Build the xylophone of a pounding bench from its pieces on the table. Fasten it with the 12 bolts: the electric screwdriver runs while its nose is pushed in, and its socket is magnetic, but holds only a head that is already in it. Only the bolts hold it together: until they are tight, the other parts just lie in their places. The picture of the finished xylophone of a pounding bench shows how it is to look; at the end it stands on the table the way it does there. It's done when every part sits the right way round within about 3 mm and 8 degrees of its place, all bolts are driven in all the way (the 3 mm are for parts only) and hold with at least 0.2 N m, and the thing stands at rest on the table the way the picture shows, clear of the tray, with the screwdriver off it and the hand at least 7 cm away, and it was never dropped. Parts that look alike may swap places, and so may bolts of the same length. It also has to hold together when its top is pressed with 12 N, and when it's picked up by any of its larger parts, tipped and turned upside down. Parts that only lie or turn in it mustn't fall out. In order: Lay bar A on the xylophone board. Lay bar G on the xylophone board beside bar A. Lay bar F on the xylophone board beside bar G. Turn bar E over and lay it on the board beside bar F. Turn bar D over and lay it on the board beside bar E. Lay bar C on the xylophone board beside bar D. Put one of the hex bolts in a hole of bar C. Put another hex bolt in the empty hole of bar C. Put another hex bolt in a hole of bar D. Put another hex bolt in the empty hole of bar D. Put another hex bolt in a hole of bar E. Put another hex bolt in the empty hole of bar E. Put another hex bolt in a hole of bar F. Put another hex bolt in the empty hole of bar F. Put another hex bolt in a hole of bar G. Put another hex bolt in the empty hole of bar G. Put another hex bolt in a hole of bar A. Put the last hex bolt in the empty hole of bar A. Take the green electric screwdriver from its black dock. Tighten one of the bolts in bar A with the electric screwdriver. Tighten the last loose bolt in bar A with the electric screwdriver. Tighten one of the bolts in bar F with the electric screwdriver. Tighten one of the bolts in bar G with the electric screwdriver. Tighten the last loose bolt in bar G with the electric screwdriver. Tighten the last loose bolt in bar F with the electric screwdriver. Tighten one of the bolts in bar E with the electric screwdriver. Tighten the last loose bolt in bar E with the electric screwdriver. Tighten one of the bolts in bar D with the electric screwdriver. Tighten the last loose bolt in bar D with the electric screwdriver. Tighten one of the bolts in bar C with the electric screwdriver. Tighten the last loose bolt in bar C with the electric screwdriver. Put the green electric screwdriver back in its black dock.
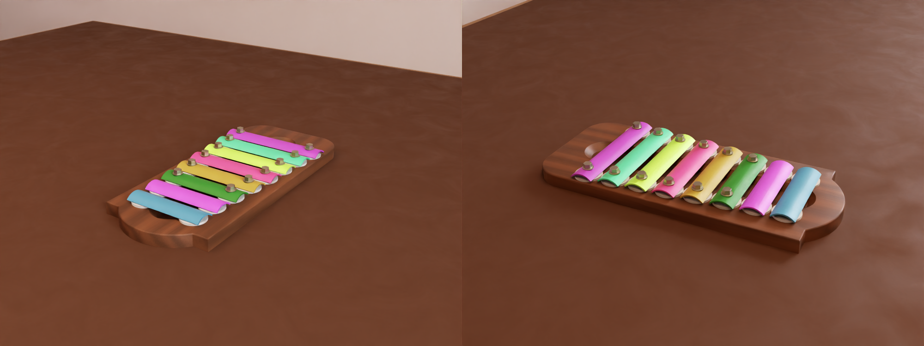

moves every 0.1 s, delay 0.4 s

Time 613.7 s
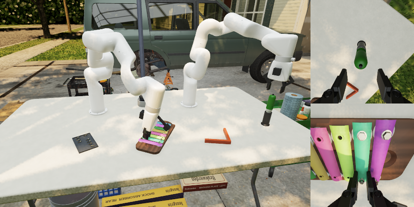C524 R488642461480598508463500407017e431525514 L668594502500600500564500423060e590515574

R487490497504496489500
R484495498506494486500
R481498496506494484500
R482497496506494483500
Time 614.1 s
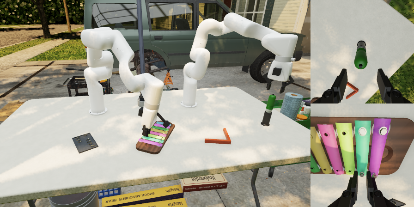C524 R487637460483598509464502407017e429524515 L668594502500600500564500423060e590515574

R482498496505494483500
R479499494505494483500
R479499495504494484500
R480497495504494483500
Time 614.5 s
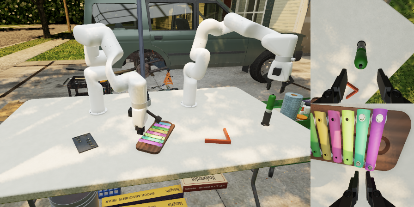C524 R480635459503599515474516405014e420519518 L668594502500600500564500423060e590515574

R481498495503494483500
R479499495503494483500
R478499496502494484500
R476498495501494483500
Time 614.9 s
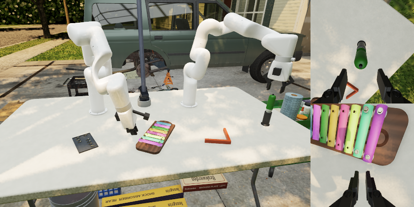C524 R471634458525594523489526404014e412517519 L668594502500600500564500423060e590515574

R475499494501493483500
R475500493501493484500
R473500492500493483500
R470501493498493483500
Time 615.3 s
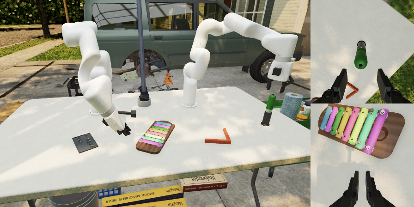C524 R462633456546584528505529405014e406516517 L668594502500600500564500423060e590515574

R469501494497494484500
R466499494497493484500
R464499493496493484500
R465499492495493485500
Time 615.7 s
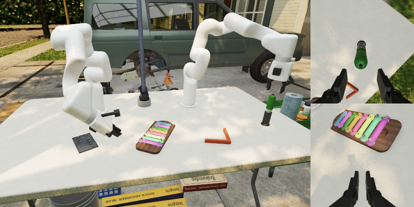C524 R450633453562571534522525406014e400519512 L668594502500600500564500423060e590515574

R463502491494492486500
R459505490492492487500e480519483
R461511492492493488500
R469515494493495491500
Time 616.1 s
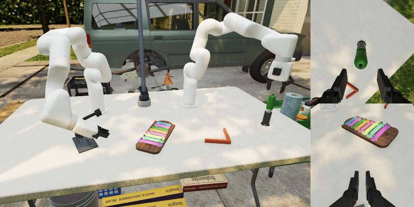C524 R436633450574557536537511408014e391523506 L668594502500600500564500423060e590515574

R479517496496497494500
R492513496
R501508499
hold
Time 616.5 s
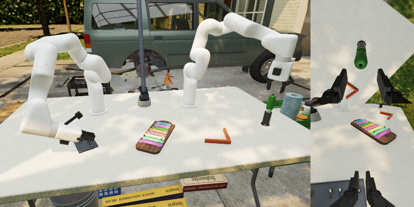C524 R419636447579547538547492412014e382531499 L668594502500600500564500423060e590515574

R500500500499500500500
hold
R500500500
hold
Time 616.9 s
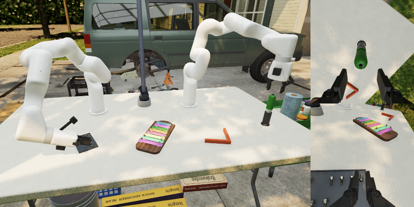C524 R416641446581545538548488413014e378537495 L668594502500600500564500423060e590515574

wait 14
R502504501
R504509503
R506510504501499500500
R506508503
R505505503
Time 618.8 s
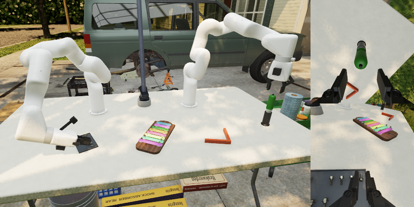C524 R416641446581545538548488413014e378537495 L668594502500600500564500423060e590515574

R503504503
hold
hold
R501501501500500500486
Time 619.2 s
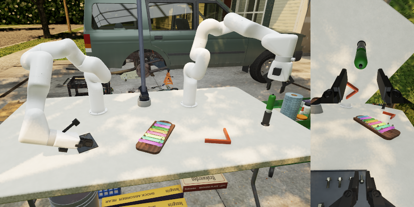C524 R418644447580545539549488414014e378538494 L668594502500600500564500423060e590515574

hold
hold
R500501500
hold
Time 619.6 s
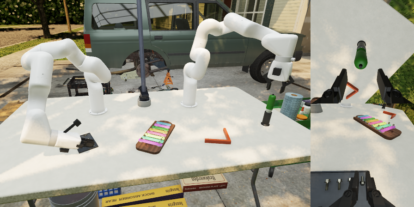C524 R418645447580545539549488414014e378538494 L668594502500600500564500423060e590515574

hold
hold
hold
hold
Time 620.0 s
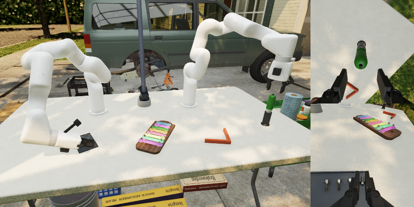C524 R419645447580545539549488414011e378538494 L668594502500600500564500423060e590515574

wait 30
R500497500
R500491500
R504484499500501501500
R512478497502502503500
R525479496505503506500
R538485492507504508500
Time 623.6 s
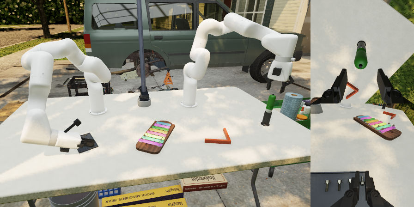C524 R419644448580545539549488413011e378538494 L668594502500600500564500423060e590515574

R546492493508505510500
R550494496507506512500
R549494497506507514500
R548497499506508515500
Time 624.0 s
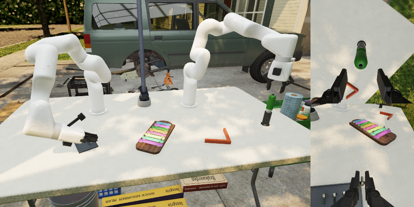C524 R427635446579548538546496411011e382532498 L668594502500600500564500423060e590515574

R545499501504508516500
R542499503503507517500
R542499505502507517500
R540499504501507517500
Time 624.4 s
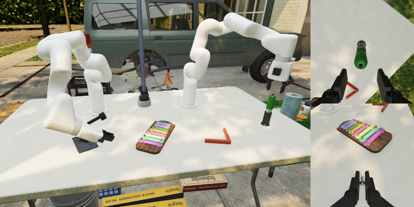C524 R448633444572558538537514408011e392528500 L668594502500600500564500423060e590515574

R536500505500507517500
R531501506500507516500
R530502507499507516500
R530502507498507517500
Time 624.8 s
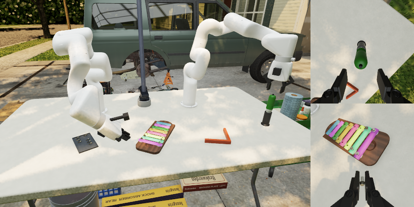C524 R467633445560573534521527406011e403524504 L668594502500600500564500423060e590515574

R531502508498506517500
R529503509498506517500
R527503509497507517500
R526502508496507517500
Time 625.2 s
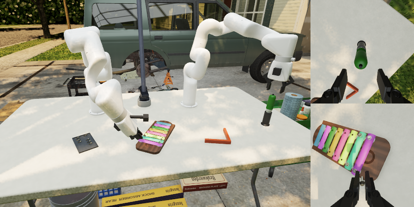C524 R481634447543586529503530405011e412523507 L668594502500600500564500423060e590515574

R524502509496506517500
R523501511495506517500
R523501512494506517500
R522502511494506517500
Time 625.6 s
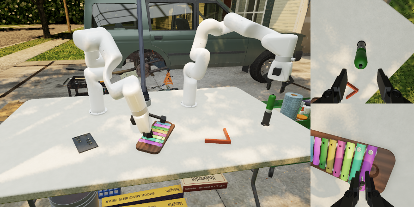C524 R494635451522595522486526404011e421524510 L668594502500600500564500423060e590515574

R521504510495506517500
R521504509495505515500
R516506507496504512500
R510508504497502507500
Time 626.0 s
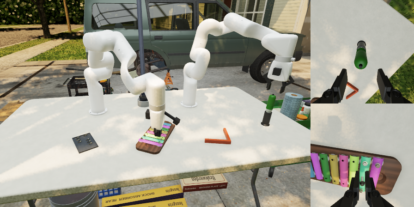C524 R504635455499599514472514405011e432527512 L668594502500600500564500423060e590515574

R504508501498501503500
hold
hold
hold
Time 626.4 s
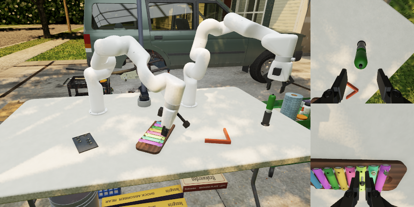C524 R512637459480598509464501407011e444535513 L668594502500600500564500423060e590515574

hold
hold
hold
hold
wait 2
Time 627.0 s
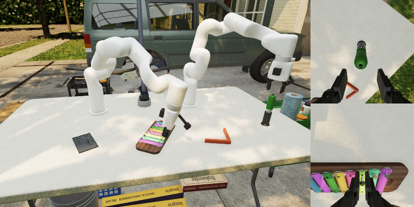C524 R513639459479597508463499407011e446537513 L668594502500600500564500423060e590515574

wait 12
R499501500
R498502501501500499500
R497503501
R498503500
hold
R500501500
hold
R501501500
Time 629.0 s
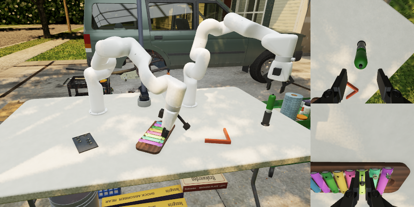C524 R512640459480598508463501407011e445537512 L668594502500600500564500423060e590515574

R501501501
R500501502
hold
hold
R499501500
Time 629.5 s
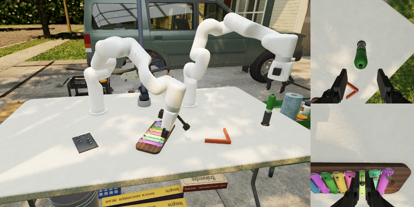C524 R512640459480598509463501407011e445537512 L668594502500600500564500423060e590515574

hold
R500501500
hold
R501500501
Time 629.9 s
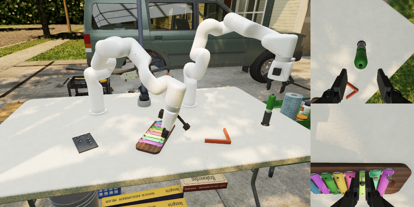C524 R512641459480598508463500407011e445537512 L668594502500600500564500423060e590515574

R500501500
R499502500
hold
R499502500
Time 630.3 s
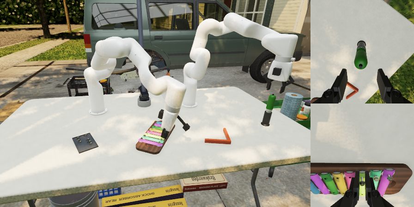C524 R512641459480598509463501407011e445537512 L668594502500600500564500423060e590515574

R499503500
hold
R500501500
hold
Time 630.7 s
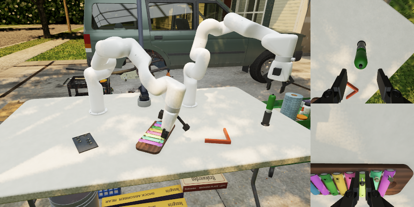C524 R512642460480598509463501407011e445537512 L668594502500600500564500423060e590515574

hold
hold
hold
hold
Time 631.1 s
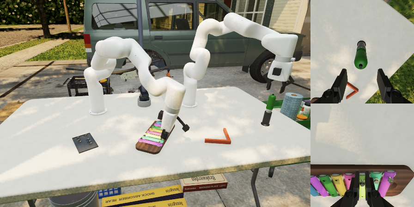C524 R511642460480598509463501407011e445537512 L668594502500600500564500423060e590515574

hold
hold
hold
hold
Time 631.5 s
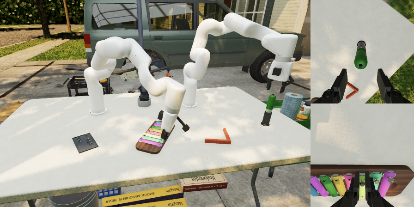C524 R511642460480598509463501407011e445537512 L668594502500600500564500423060e590515574

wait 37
R501500498
R501500497500500500514
R501500498500500500506
hold
R500500500
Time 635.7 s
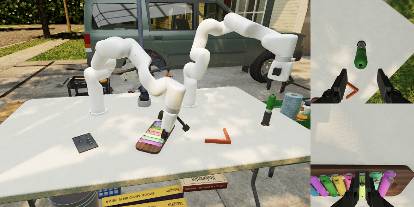C524 R511642460480598509463501407011e445537512 L668594502500600500564500423060e590515574

R499499501
R498494502
R496489502499501500500
R490486502498505501500
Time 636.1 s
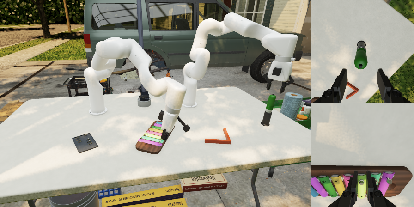C524 R512642459480598508463501407017e446538512 L668594502500600500564500423060e590515574

R483486501498509502497
R477488500496513502500
R471492500495516503500
R469496501495517503500
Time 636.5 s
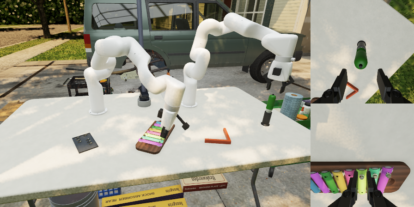C524 R510639460480598508462500408017e444536513 L668594502500600500564500423060e590515574

R469497500494517503500
R469498500493517503500
R471499500493516503500
R471498498493516504500
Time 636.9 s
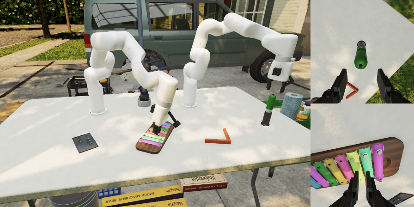C524 R499635460478597506444492418014e439529517 L668594502500600500564500423060e590515574

R472497498492516504500
R471498499491516504500
R471499498491516503500
R471499499491516504500
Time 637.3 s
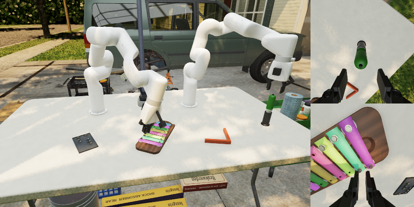C524 R486634460475597502425482436014e433523522 L668594502500600500564500423060e590515574

R471499499490515504500
R472499501490514504500
R471499501490515504500
R473499501489514503500
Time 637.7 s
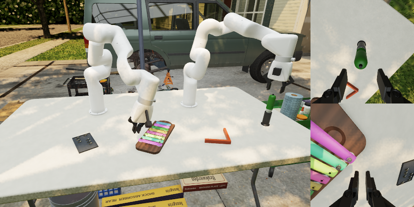C524 R473633459469595496413470460014e429519526 L668594502500600500564500423060e590515574

R472500501488513503500
R472500499488513503500
R473500500488513504500
R473500500488513504500
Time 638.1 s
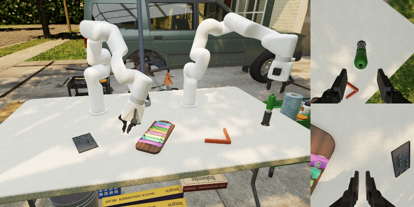C524 R460633460462592490409461486014e424516529 L668594502500600500564500423060e590515574

R473500499487513503500
R474500499486512503500
R473501500486511503500
R474501500486511503500
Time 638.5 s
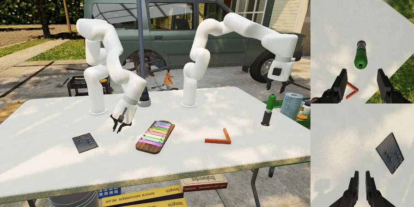C524 R448633460455587481411456512014e419514532 L668594502500600500564500423060e590515574

R475501500485511503500
R476502500485510503500
R475503498484510502500
R475503499484509502500
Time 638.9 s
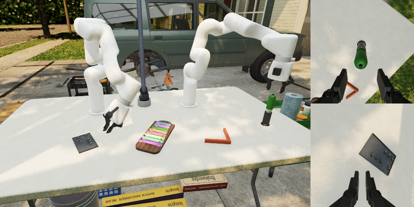C524 R436633459447580473417458537014e415512534 L668594502500600500564500423060e590515574

R474502500484509502500
R475501498484508502500
R475502498483508502500
R475502499483507502500
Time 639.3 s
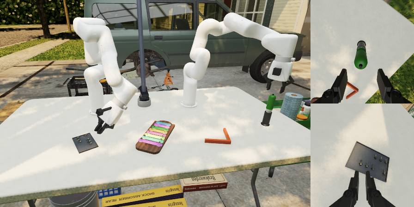C524 R425634459439571464426467559014e414512535 L668594502500600500564500423060e590515574

R475504500483506502500e513504498
R478508500484506501500
R480512501485505501500
R488513501491503501500
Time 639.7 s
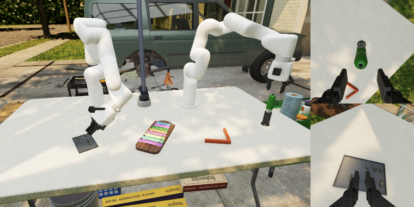C524 R413634459432559456436482574014e415512534 L668594502500600500564500423060e590515574

R496512500496501501500
hold
R500502501
hold
